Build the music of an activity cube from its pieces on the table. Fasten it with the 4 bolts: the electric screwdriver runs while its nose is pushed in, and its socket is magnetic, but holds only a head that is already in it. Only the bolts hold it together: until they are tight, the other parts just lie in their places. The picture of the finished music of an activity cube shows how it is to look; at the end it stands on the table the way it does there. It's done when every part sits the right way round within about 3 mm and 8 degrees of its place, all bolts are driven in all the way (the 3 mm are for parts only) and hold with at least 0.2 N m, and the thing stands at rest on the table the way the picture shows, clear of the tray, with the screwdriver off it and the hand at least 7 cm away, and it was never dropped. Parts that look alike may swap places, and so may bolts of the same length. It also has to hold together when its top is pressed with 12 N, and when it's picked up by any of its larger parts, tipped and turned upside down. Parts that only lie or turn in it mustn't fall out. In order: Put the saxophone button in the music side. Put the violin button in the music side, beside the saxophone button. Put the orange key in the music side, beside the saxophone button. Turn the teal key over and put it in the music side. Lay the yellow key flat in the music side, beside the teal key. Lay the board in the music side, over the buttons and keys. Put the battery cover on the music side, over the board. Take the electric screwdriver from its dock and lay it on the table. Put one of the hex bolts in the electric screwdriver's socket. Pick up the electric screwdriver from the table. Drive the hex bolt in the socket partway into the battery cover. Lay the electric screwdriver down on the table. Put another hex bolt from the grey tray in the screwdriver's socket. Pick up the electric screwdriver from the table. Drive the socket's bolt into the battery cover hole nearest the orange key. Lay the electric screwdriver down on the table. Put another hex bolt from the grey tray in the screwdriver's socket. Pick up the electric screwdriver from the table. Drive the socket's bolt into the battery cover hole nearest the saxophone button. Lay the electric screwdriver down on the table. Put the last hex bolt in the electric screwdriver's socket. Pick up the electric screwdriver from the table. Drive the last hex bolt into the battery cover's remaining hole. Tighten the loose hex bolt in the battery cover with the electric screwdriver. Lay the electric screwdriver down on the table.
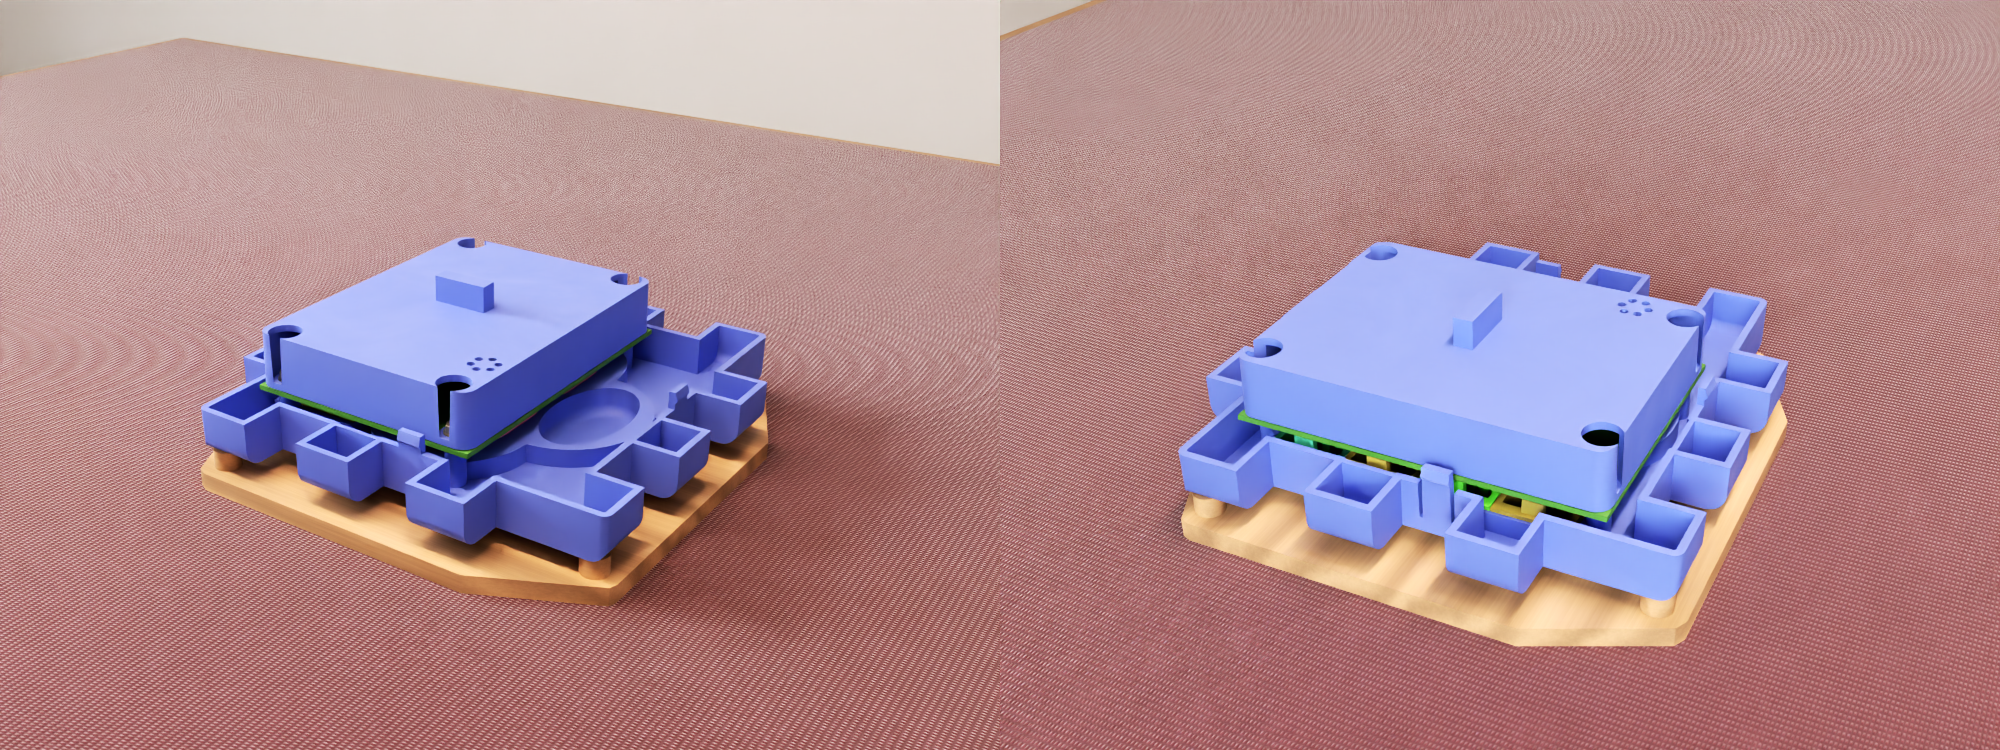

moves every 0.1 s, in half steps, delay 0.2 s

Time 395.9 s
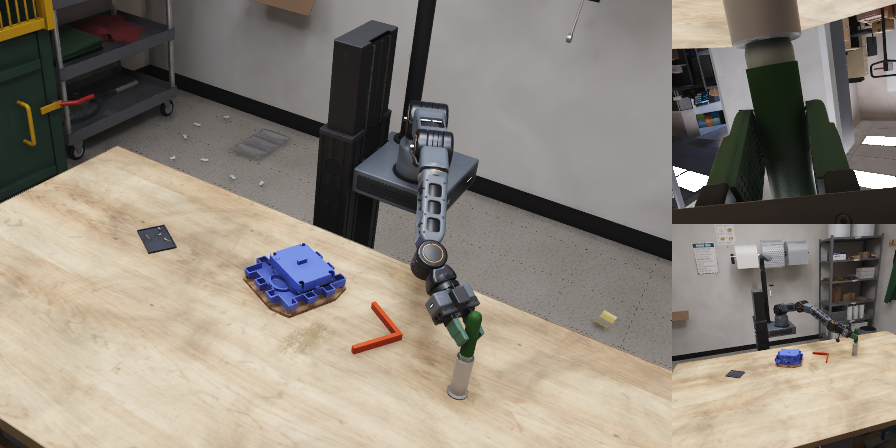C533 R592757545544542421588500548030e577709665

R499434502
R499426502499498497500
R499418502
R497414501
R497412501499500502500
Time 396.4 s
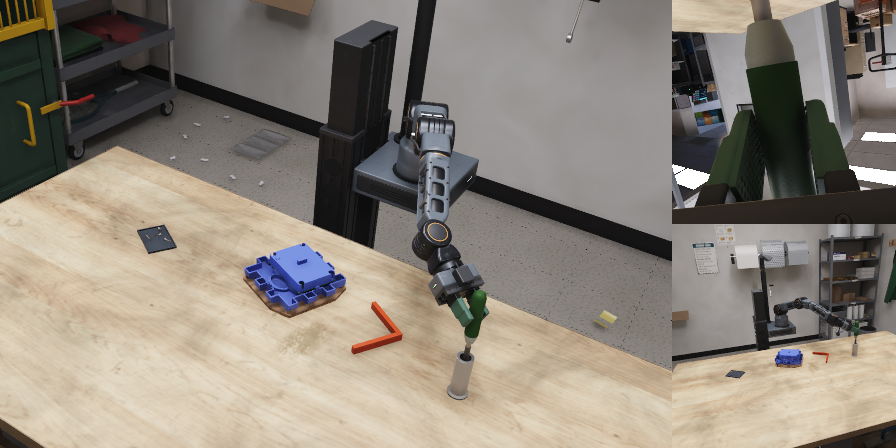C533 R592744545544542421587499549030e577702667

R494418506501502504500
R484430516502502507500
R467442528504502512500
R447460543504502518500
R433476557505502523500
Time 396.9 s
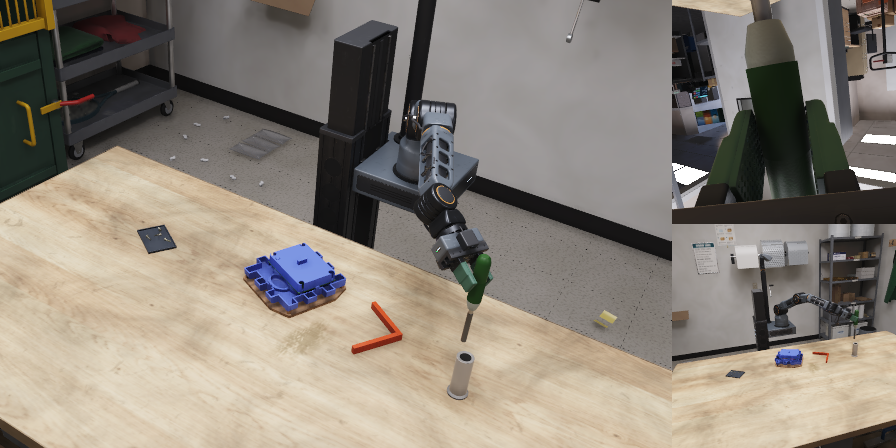C533 R589721547542544421588502548030e576692670

R425490567506500525500
R424498571507498528500
R422502570507496528500
R420502569508496526500
R418502571510496527500
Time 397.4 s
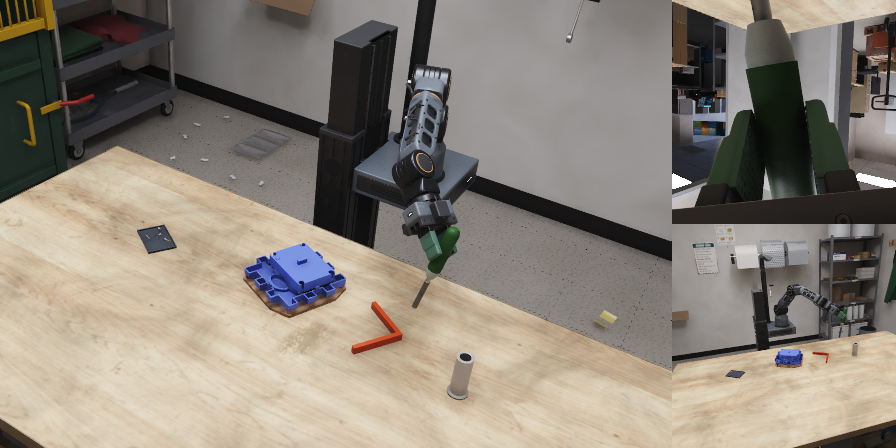C533 R570717564530556423585520548030e572674683

R418502571511496527500
R419502573511496527500
R419504573512498526500
R417504572515498524500
R418502571515498524500
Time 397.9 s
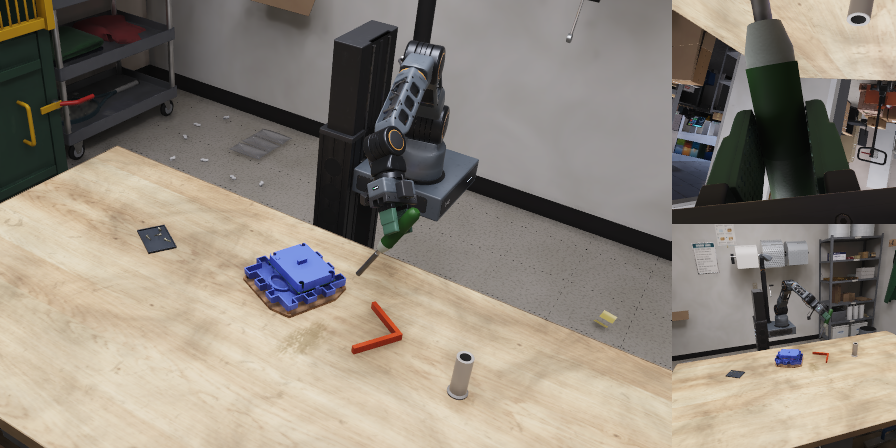C533 R548717583517569430577535554030e568664695

R418502571517498525500
R420502571517498523500
R420502571518498521500
R417502572518498521500
R417502572520498520500
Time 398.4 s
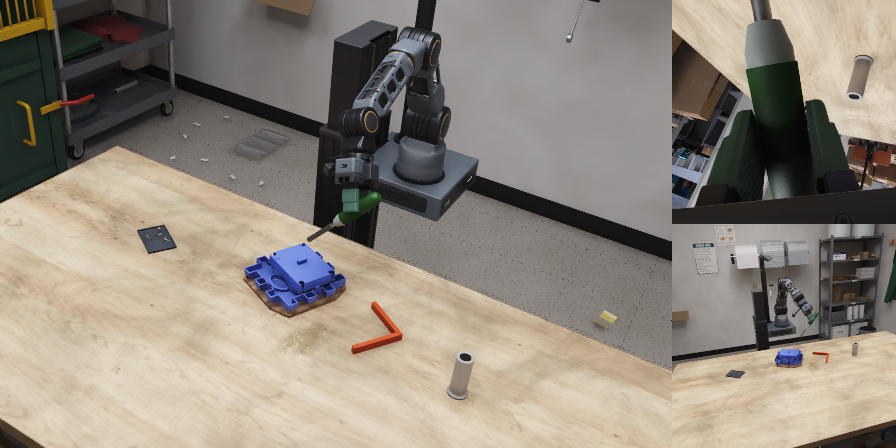C533 R526718602502581441567543561030e564659704

R420502571523498519500
R420500571521498518500
R418500575521498518500
R418502575524500517500
R419502573524500517500
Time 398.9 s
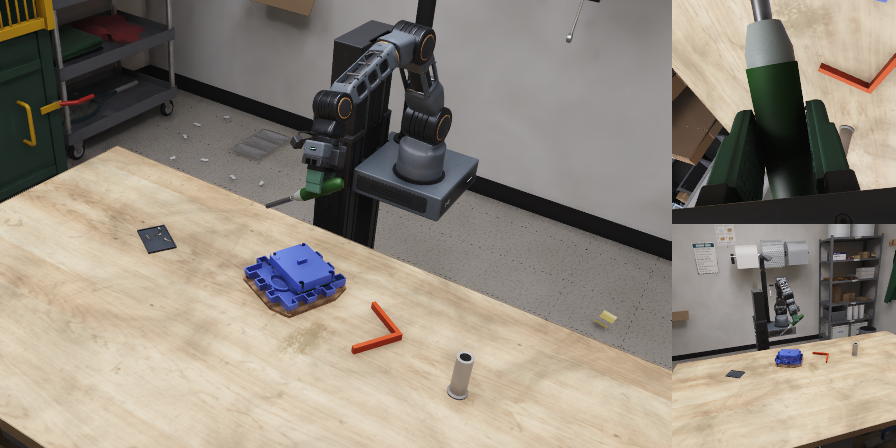C533 R504719621488589457558542570030e561658710

R420502571524500515500
R419502573525500513500
R419502573527500514500
R418500575528500512500
R418498575526502509500
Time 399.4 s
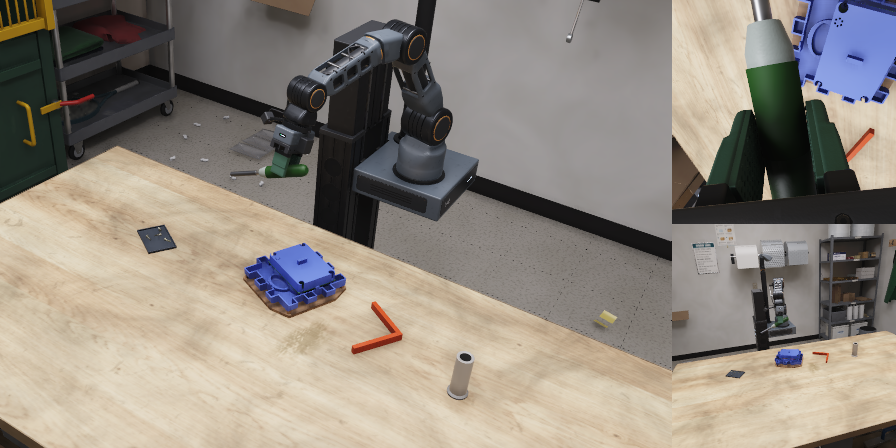C533 R483719641476594477553533578030e555659712

R418498575526502509500
R418500575528502510500
R421504574529504508500
R430516566526504505500
R442532556521502505500
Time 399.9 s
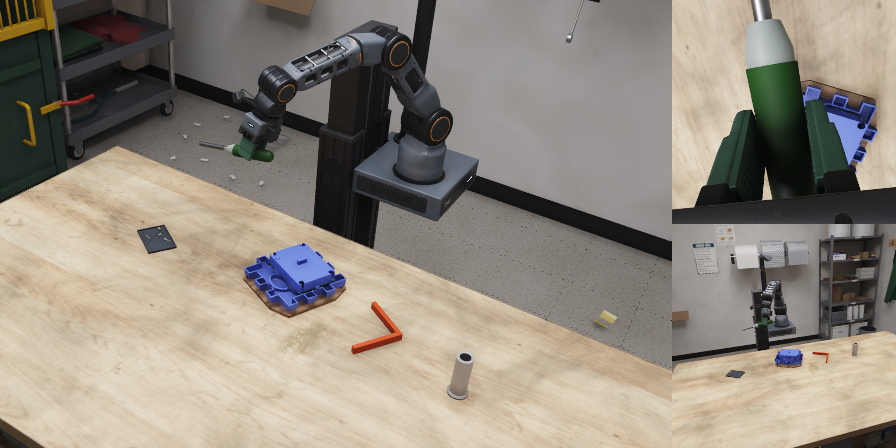C533 R461719662467594502552517584030e546663712

R458556540518502504500
R472578526512502502500
R482596515508500503500
R487602512506500502500
R492602512506500502500
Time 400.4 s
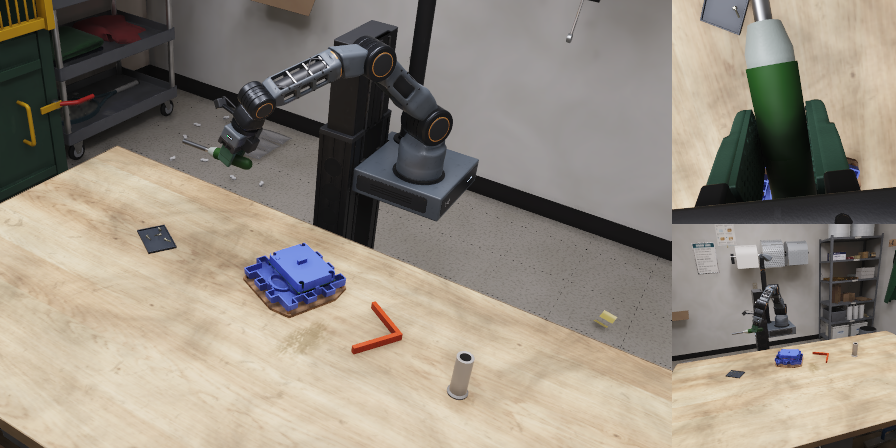C533 R449733673464592517554505584030e537670711

R490602509
R490602509502498501500
R490600509502498501500
R490600509504498499500
R490598509503498499500
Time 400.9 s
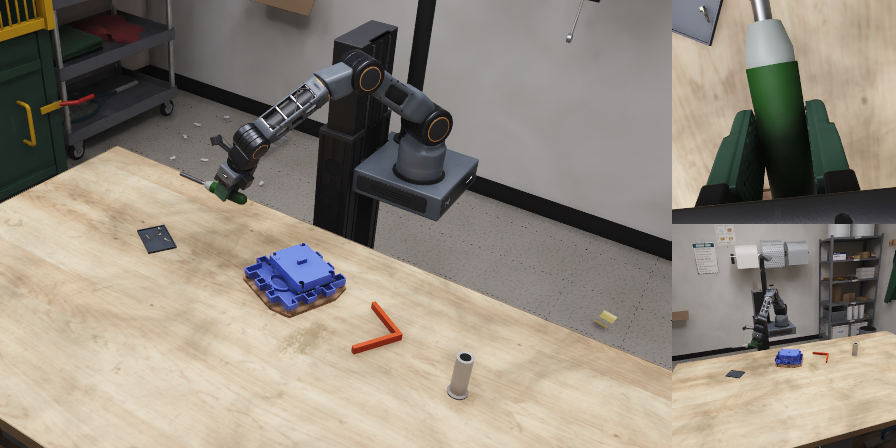C533 R446761676464591520554503584030e530679707

R491592507
R494582506500498500500
R496566505
R497546501500498500500
R499528502
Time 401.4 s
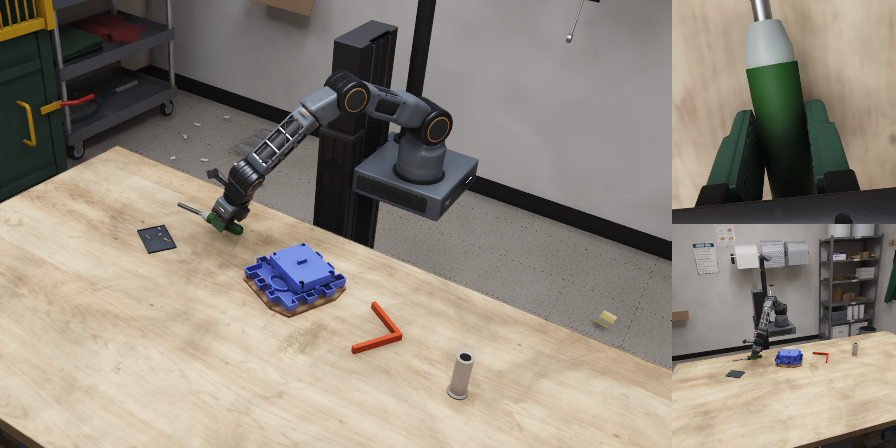C533 R443786678464591521552501585030e522693704

R500514500
hold
hold
R502498501
hold
hold
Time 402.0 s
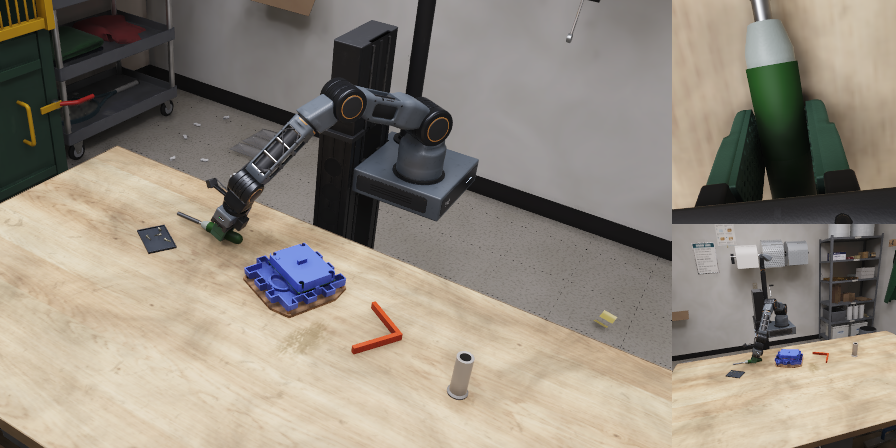C533 R443792679464591521552501586030e520697704

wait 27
R500500500
R500504500
R500506500502500501500
R500506500
R501506498
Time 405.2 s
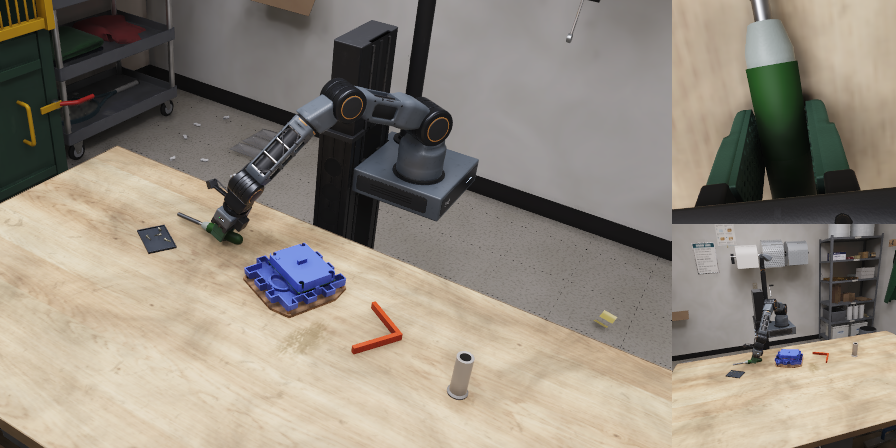C533 R443793679464591521552501586030e520698704

R500504500
R500502500
R500502500
R502502501
R502502501
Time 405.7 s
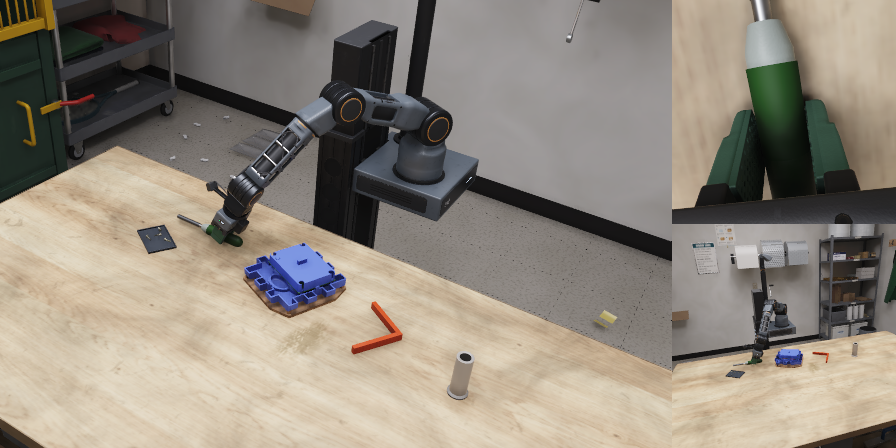C533 R443795679464591522552500586030e520699703

hold
R500498500
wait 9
R502500501500500500514
R502500501500500500512
hold
hold
hold
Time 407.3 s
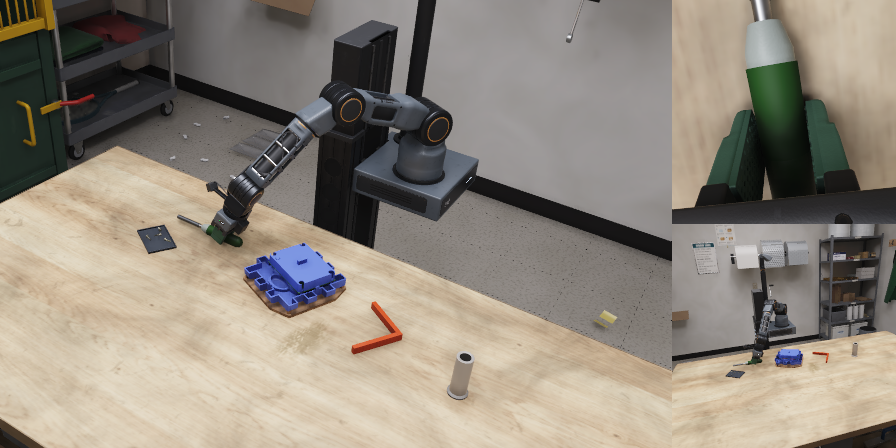C533 R443795679464591521552500586030e520699703

hold
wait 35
R500498500
R500494500
R500486500
R500476500
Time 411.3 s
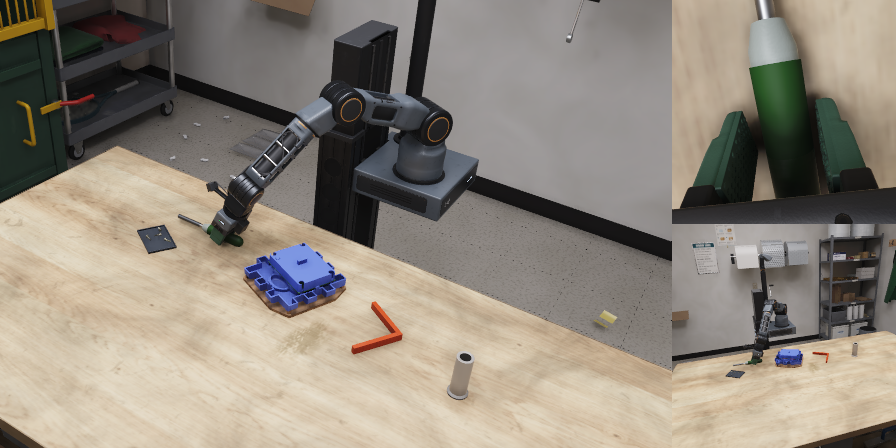C533 R443795679464591522552500586042e520699703

R501468498500498500500
R503464492498494499500
R509462482499488497466
R521464465499478496500
R531470447500466494500
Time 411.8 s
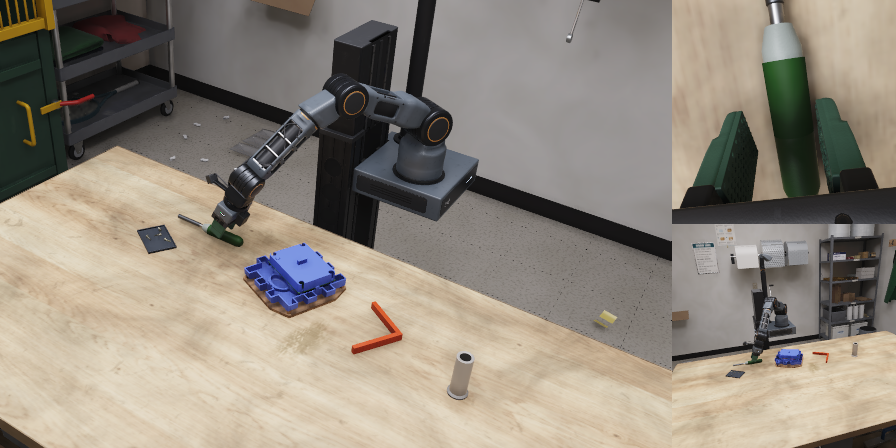C533 R443787678464591520549501587042e521695704

R540478434499454491500
R546482423499446491500
R549480416498442493500
R548482417498442495500
R544486429499450497500
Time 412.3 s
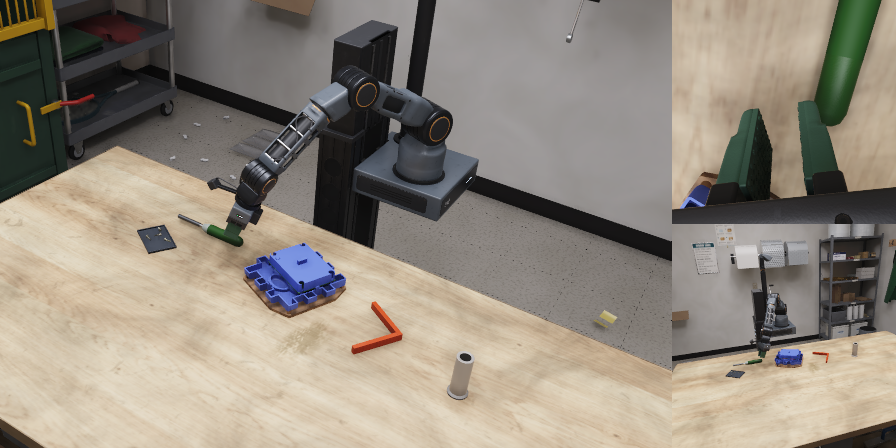C533 R452781663464593507517499599022e528687701

R536490441499460497500
R526492456498470499500
R516494474498482499500
hold
R501500496500498500500
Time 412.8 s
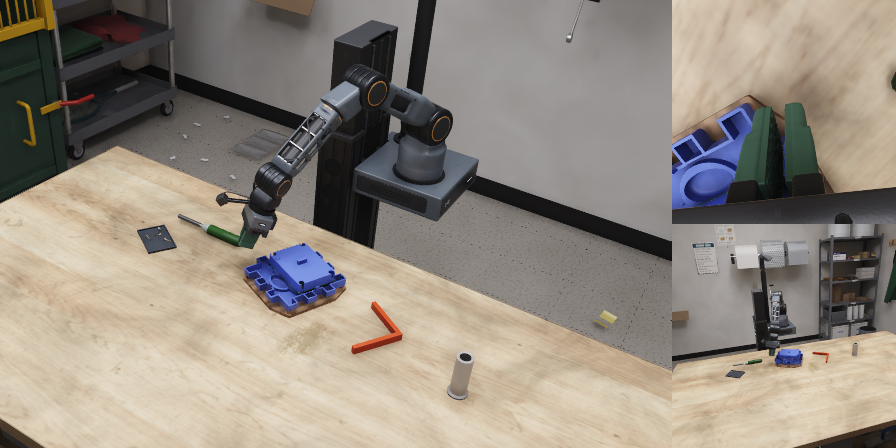C533 R463777645467594491473500596007e533684697

hold
hold
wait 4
B497500500
B488500500
R499500502 B476500499
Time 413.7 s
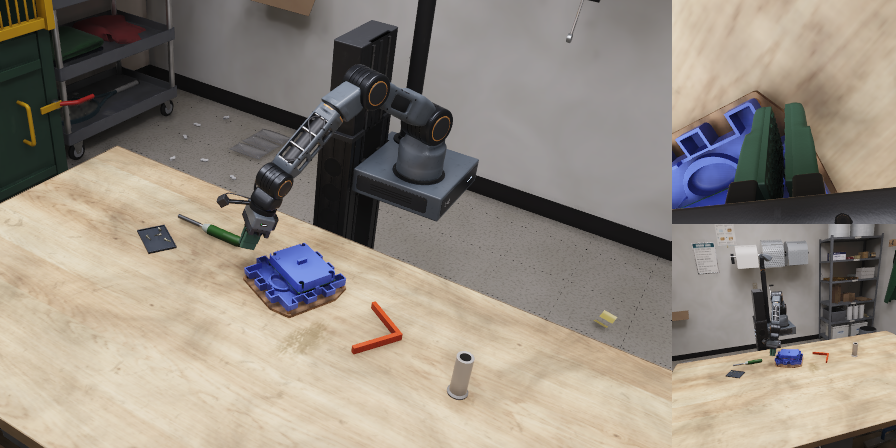C533 R464777644467594490471500596007e533684697

R496500505 B464500498
R496500505 B455500498
R497500503 B447500497
B440500497
B436500497
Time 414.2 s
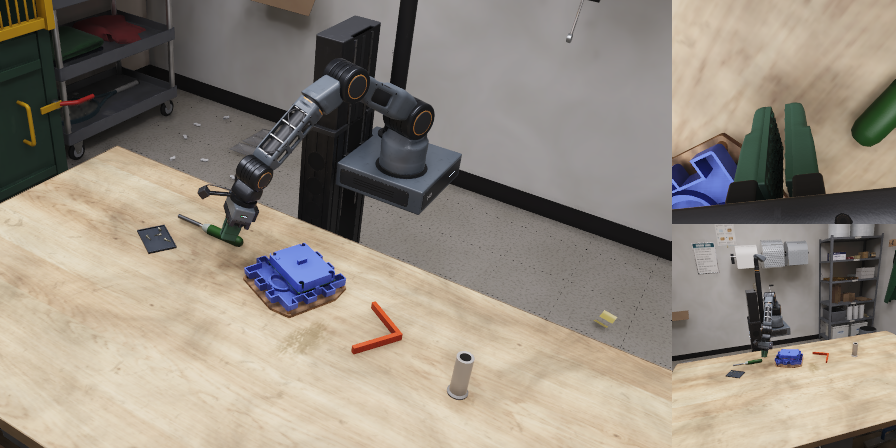C533 R448777654467594490472500596007e521684704

B435500497
R500500500500502500500 B435500497
B437500497
B443500497
B451500497
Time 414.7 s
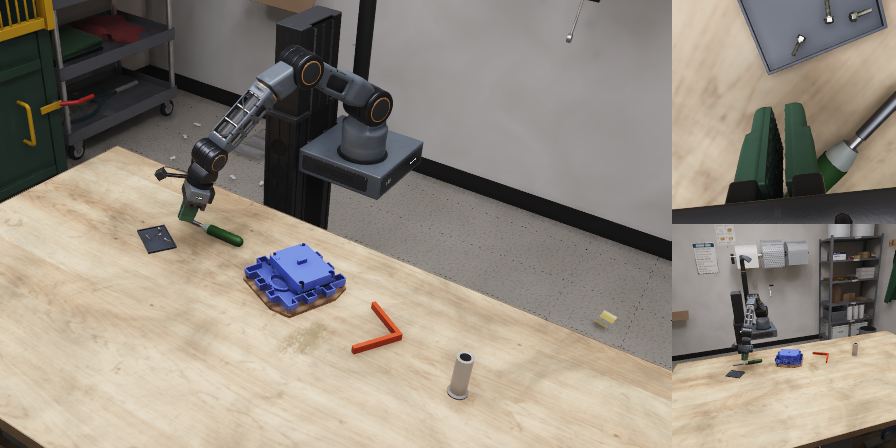C533 R420777671467594490473500596007e491684722

B460500498
R503500497 B470500499
R506500496500498500500 B482500500
R506498496
R503498497
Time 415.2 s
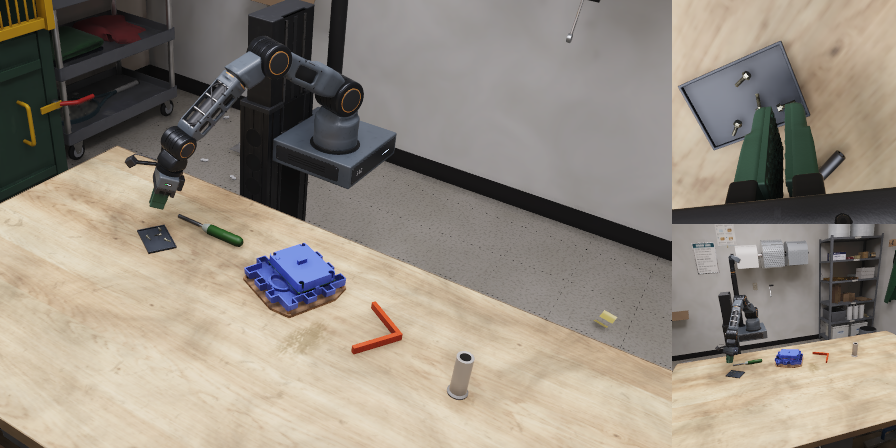C533 R397777685467594491474501597007e469684735

hold
hold
hold
hold
hold
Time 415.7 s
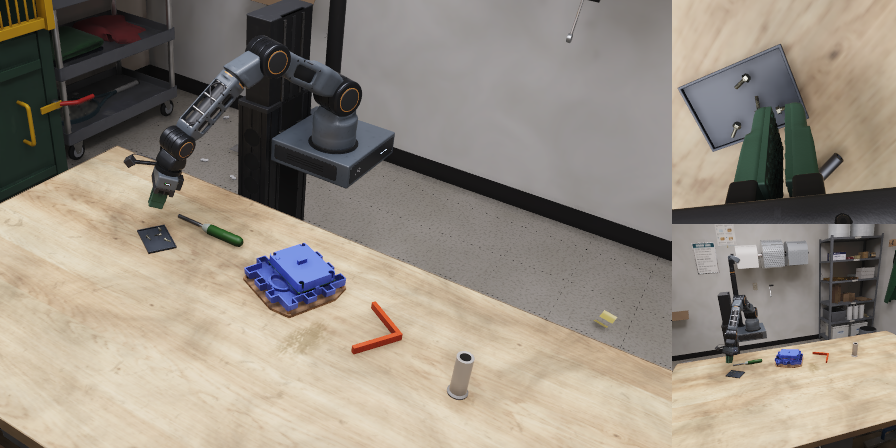C533 R397777685467594490473500596007e468684736

hold
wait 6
R500504500
R502514501
R503528499
R503540499
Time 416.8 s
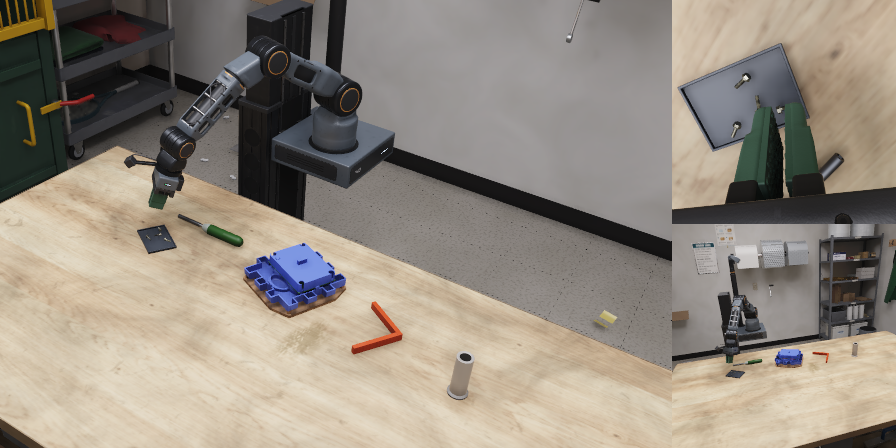C533 R397777685467594490473501596007e468684736

R503542499
R504536499
R503526499
hold
R500502500
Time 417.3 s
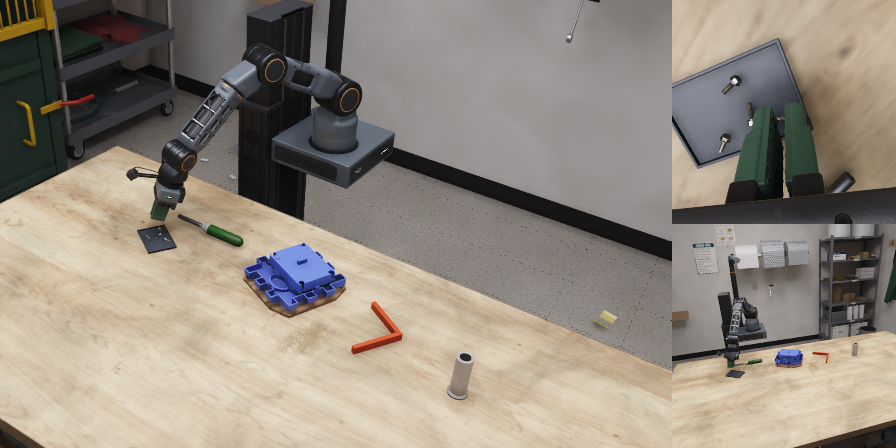C533 R398787684467594491473500596007e466689734

hold
hold
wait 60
R499502497
R497504490
R496506482
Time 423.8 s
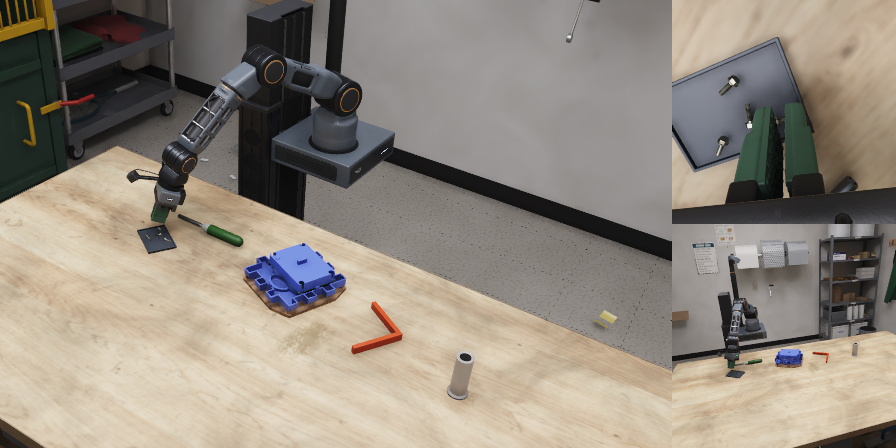C533 R398788684467594490473500596007e466690733

R492510474500502500500
R489512471
R491514471
R493514476
R496514486
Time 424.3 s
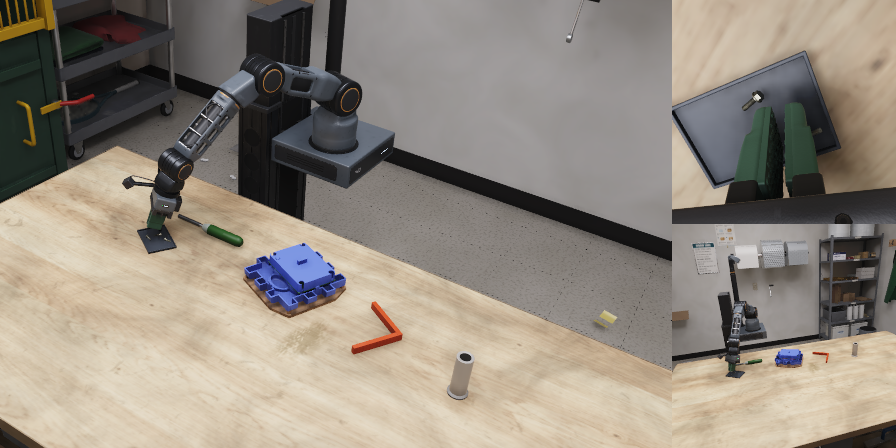C533 R396791678467594491474500597007e465695731

R498514495
R498512499
R500510500
R500506500
hold
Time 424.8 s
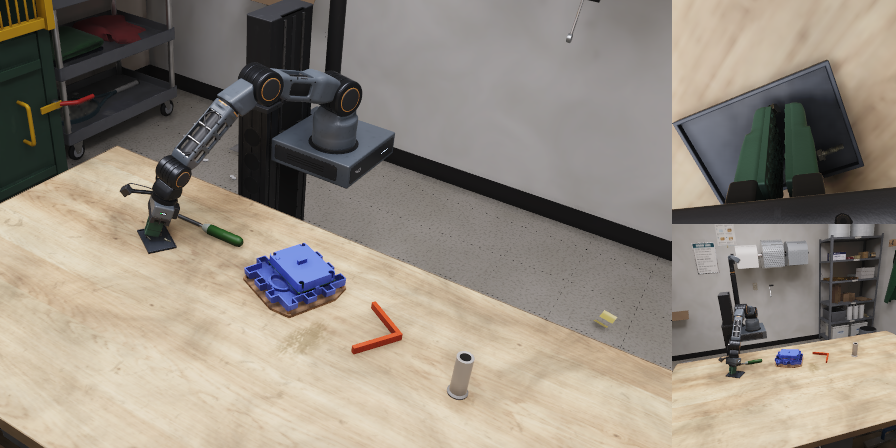C533 R395794676467594491474500597007e464701729

hold
R500500500500500500493
hold
hold
hold
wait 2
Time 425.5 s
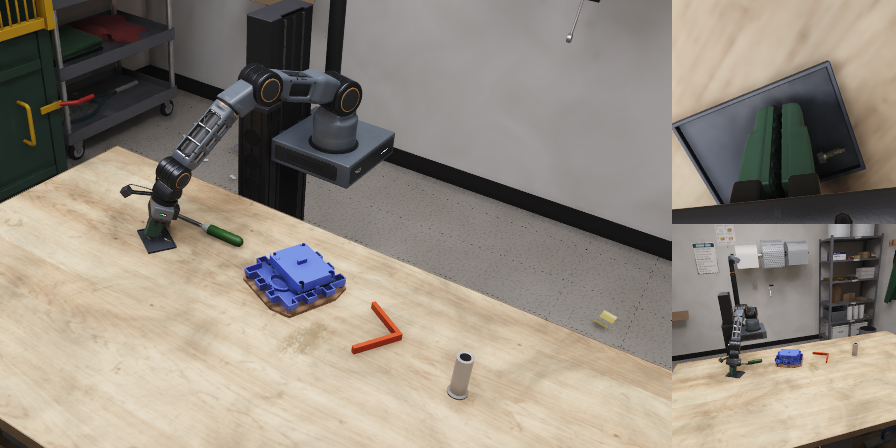C533 R395795676467594491474501597003e464701728

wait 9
R500498500
R500494500
R499486502
R499478502500502500500
R502470507498506499500
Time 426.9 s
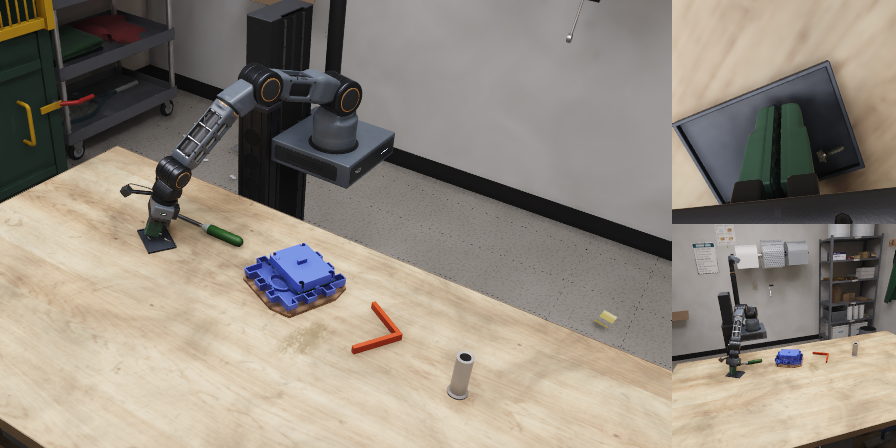C533 R395794676467594491474500597003e464701729

R505460517496514499500
R506450530494526498500
R510448544491538497500
R512456555486548497500
R515470565484554497500
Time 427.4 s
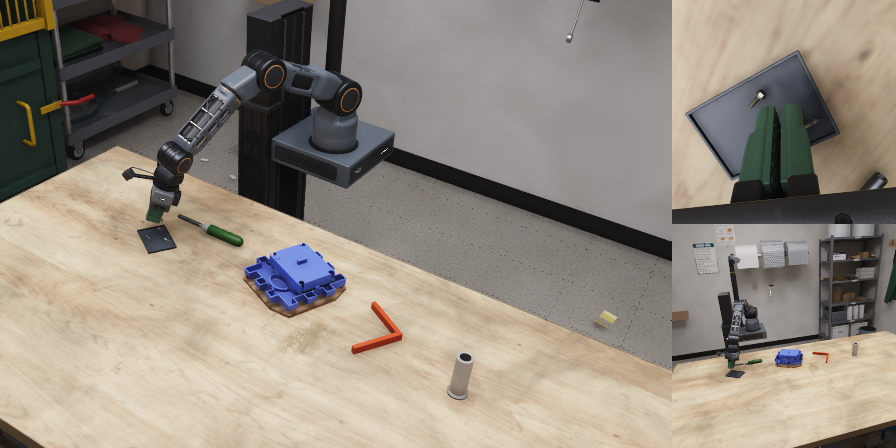C533 R396784681467594492489504599003e466693731

R516496569483558494500
R516520567483560494500
R517538561484552497500
R517546548488542498500
R512544532492528497500
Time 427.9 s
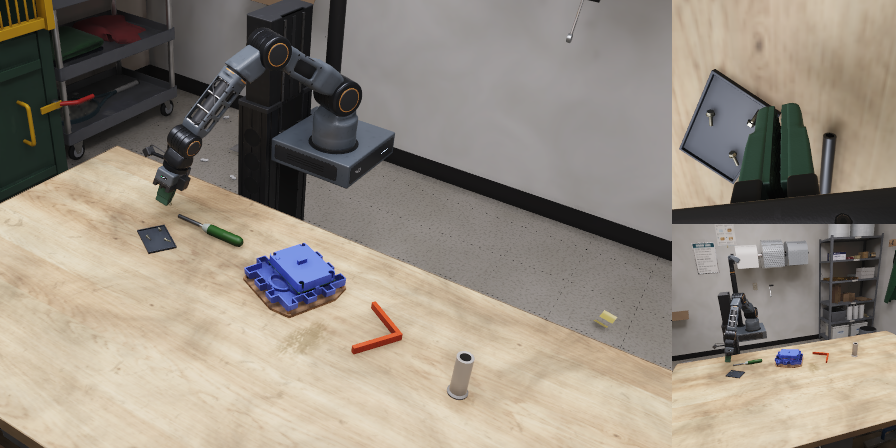C533 R400782698467594495540519590003e469680740

R510536514494516498500
R507524505
R504514499
R503506499500500500500
hold
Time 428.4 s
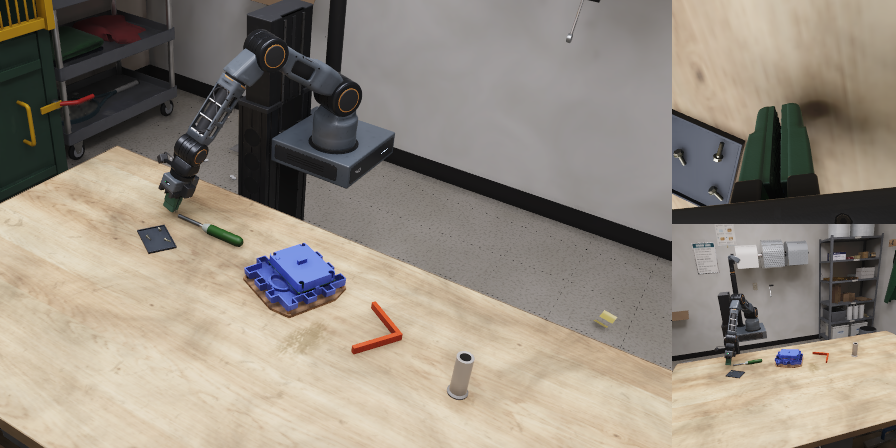C533 R403791704468594495556523580003e466682741

R500500500
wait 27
R503502499
R503506497
R503506497
R503506497
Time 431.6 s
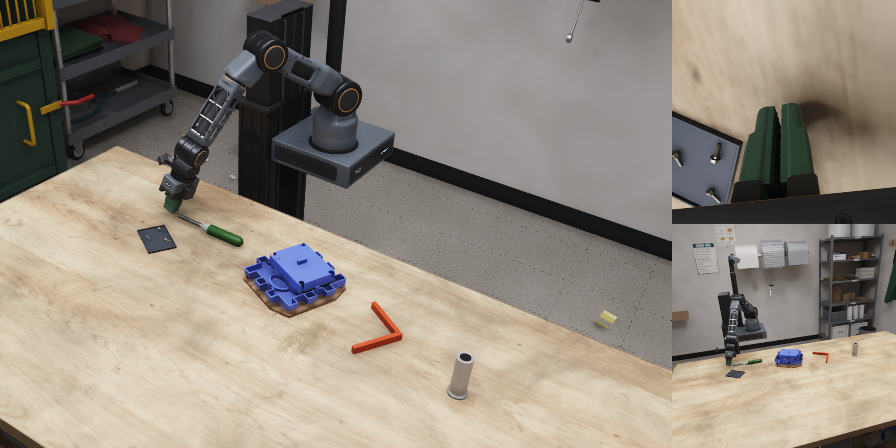C533 R404792704468594495556523580003e466682740

R505504498
R504504499500502500500
R503502499
R503500499
R503500497501500503500
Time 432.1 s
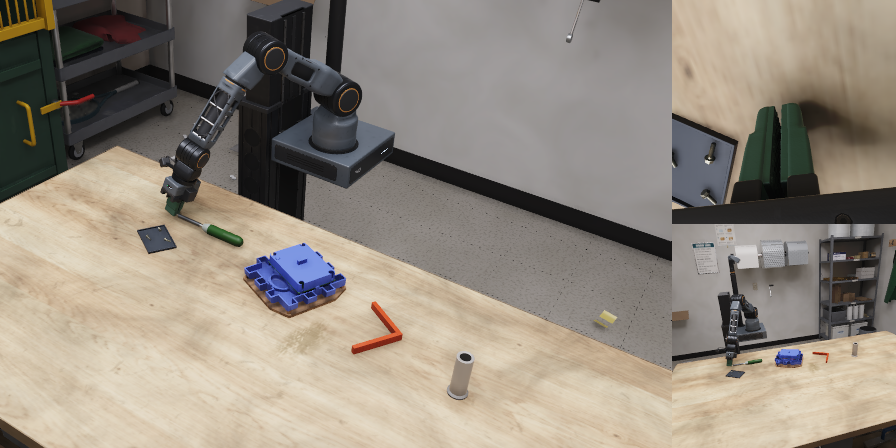C533 R405793703468594495556523579003e466683740

R503500499502500505500
R503502499504498506500
R503500499507498505500
R503502499510498501500
R503502499518498496500
